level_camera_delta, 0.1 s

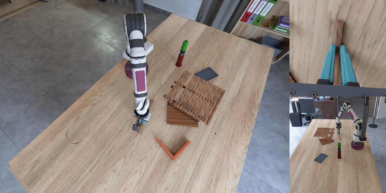R -12 709 237, 0 100 0, -91 0 42, 10. Camera 725, 0 87 50, 100 0 0

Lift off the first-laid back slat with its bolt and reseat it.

R500500500500500500497
